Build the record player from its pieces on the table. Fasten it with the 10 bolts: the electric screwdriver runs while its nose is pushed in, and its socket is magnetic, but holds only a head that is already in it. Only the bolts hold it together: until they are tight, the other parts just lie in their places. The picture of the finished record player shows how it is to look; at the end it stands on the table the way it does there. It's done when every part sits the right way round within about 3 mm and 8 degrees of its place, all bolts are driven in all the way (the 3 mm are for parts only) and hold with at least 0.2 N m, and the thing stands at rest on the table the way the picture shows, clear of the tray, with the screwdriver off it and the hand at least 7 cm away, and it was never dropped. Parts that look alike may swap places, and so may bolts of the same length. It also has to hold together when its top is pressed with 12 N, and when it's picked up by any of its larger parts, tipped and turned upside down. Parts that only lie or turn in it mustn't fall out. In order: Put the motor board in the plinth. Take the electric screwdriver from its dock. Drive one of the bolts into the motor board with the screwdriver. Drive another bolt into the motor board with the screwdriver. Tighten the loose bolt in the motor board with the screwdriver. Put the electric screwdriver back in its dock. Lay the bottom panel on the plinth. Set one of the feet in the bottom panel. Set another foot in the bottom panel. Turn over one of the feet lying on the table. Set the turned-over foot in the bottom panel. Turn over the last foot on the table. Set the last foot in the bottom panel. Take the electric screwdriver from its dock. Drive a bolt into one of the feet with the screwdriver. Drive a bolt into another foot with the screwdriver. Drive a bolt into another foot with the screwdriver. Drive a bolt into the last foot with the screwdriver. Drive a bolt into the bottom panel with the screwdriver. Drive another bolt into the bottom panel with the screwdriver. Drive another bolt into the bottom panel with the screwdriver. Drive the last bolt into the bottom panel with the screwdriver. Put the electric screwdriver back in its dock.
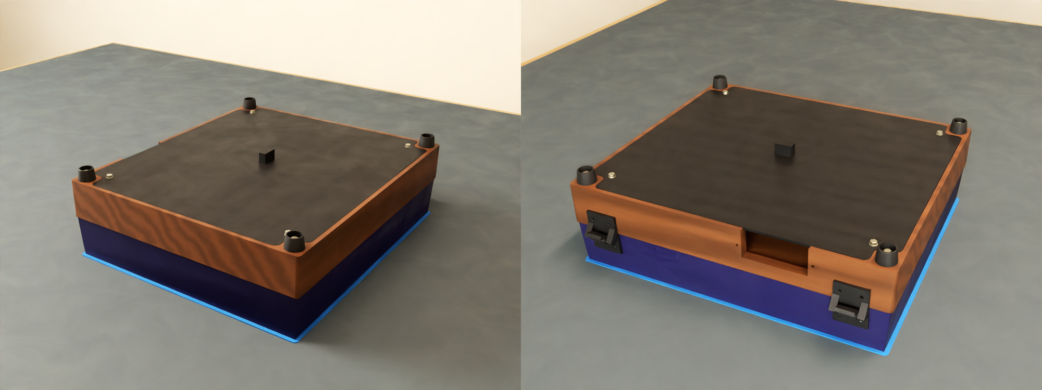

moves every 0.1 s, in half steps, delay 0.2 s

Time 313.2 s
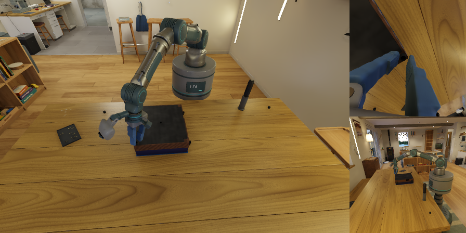C541 R456650372488598486435481426023e502549461

R438472580501512502500
R432482585501514502500
R431490588500514500500
R431494588500516500500
R430494589501516502500
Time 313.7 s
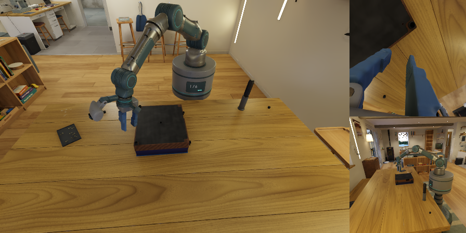C541 R440642391486598487427481434039e495534472

R430498586503514500500
R430504586502514499500
R430508583500516500500
R433514584501516502500
R436518584501514502500
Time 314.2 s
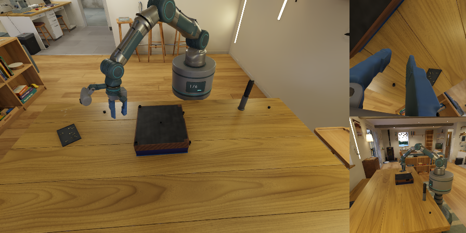C541 R424643411485598489420481443039e487531481

R435524583501514502500
R432528582500514500500
R434532581500514500500
R434536581501514502500
R437538579501514502500
